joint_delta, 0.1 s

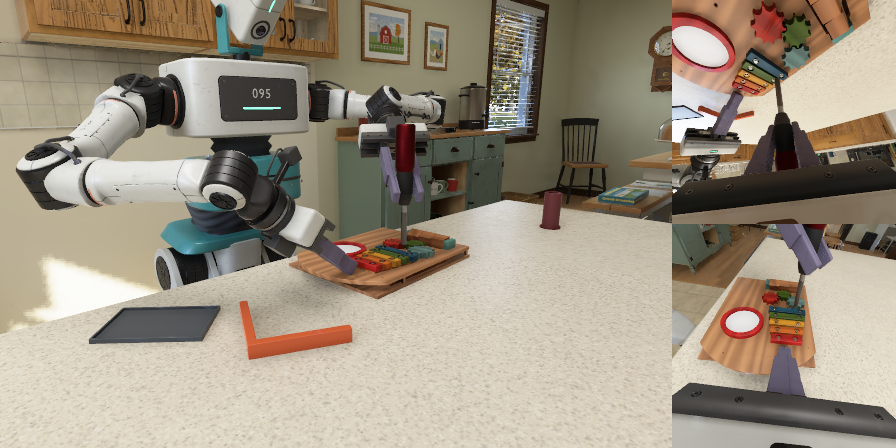R joints 59 42 -62 82 -69 66 -65, 526 -87 40, 2 77 -64, 100 -2 0, 0. L joints 82 42 -84 118 -134 53 -128, 557 27 152, 66 -48 -59, 59 81 0, 29. Torso joints 256. Base. Camera 1026 -543 283, -73 63 -25, 66 75 -2

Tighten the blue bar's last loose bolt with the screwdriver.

R499499498499497500501501 L493512504558472533539471 B500500500
